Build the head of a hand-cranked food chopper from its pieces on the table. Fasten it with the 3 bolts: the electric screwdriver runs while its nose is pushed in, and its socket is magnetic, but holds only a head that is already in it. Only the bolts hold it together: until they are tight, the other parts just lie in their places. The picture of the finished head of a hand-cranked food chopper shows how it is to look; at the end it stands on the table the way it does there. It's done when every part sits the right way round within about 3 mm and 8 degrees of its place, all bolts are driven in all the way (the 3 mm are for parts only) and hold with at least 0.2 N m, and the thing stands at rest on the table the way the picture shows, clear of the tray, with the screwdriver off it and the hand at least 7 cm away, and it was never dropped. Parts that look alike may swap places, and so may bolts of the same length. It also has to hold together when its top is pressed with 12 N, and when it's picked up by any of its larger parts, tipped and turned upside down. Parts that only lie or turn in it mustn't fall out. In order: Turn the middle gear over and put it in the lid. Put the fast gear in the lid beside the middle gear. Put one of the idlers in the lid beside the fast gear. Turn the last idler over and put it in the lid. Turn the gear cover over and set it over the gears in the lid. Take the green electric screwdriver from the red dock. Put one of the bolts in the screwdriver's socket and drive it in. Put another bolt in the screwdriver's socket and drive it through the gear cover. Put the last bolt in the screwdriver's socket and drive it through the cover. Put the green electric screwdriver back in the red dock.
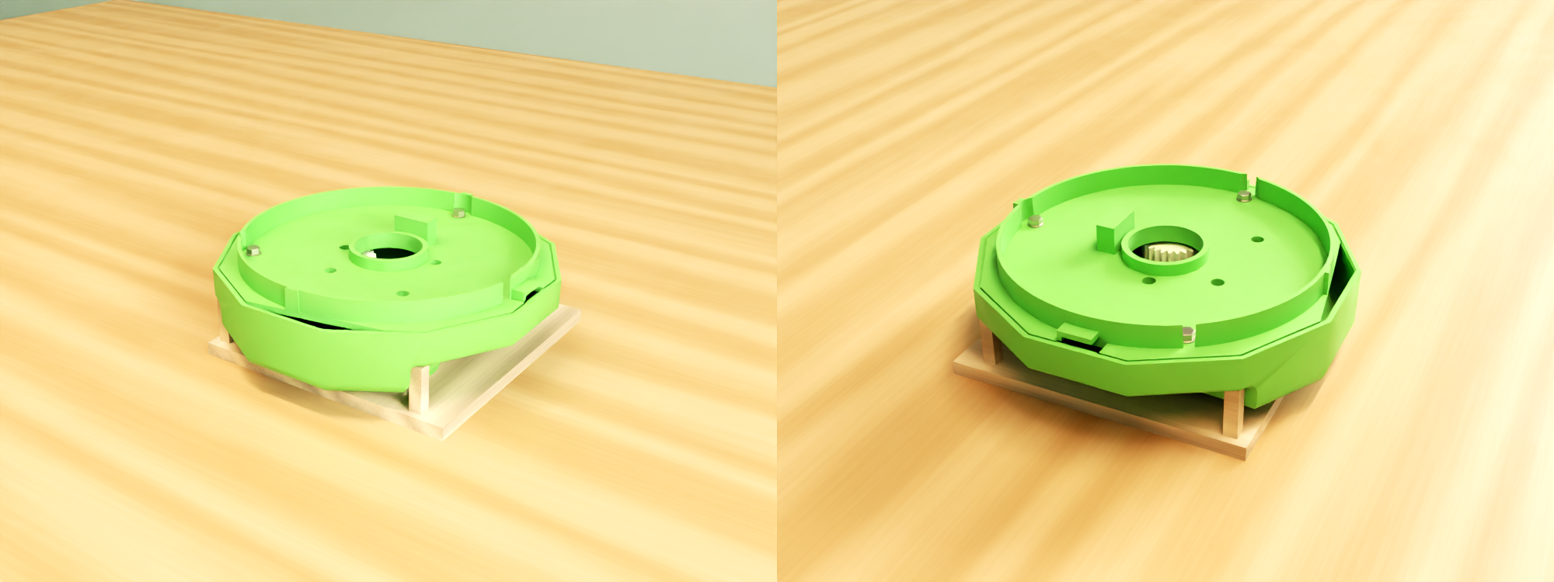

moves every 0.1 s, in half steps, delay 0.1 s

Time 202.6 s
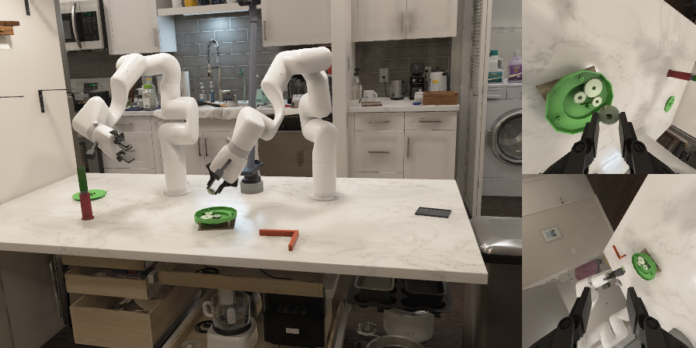C514 R372580699573542446496581558049e393507801 L453616681454588515418452532027e540509740

R420498569546518501500 L503540532473534464500
R423502570546520501503 L501538533475536464500
R421502571545522504500 L499540534479536462500e460512512
R423506572545522504500 L501542531481536464500
R427508571543524504500 L501532525485530471500
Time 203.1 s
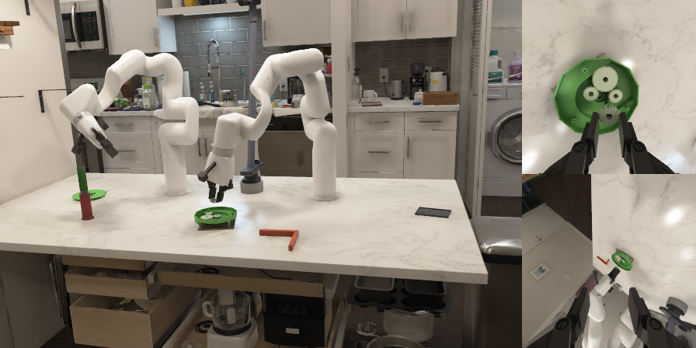C514 R353580716563561453508556583052e394507805 L453625689485599506423485561027e532511742

R429510573541526505504 L503522518491522478500
R430510574542528507500 L501514512494514485500
R436512575540530507500 L502508506497508490500
R439518576540532507500
R441522577535530506500 L500500500
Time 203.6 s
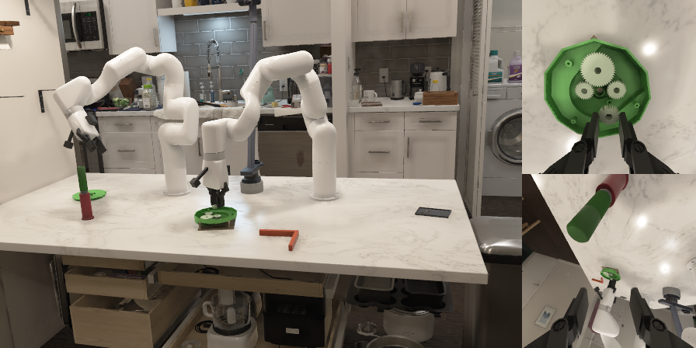C514 R336583735549579463530525592056e396507806 L454629692501600500432500573027e528513743

R445530574534530509500
R445540576532532509505
R452550572530532510500
R455558574530532510500
R455558569529534513496
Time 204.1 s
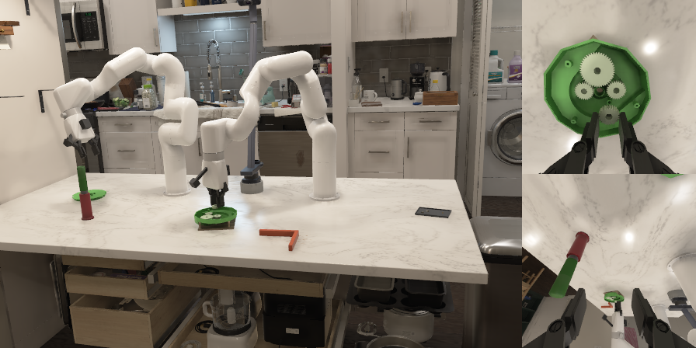C514 R321594757533591476557501582061e396507806 L454630693501600500432500573027e528513743

R456560571527534513500
R458562570525534516500
R459566572523536516507
R460564572522538519500
R463560573522538519500
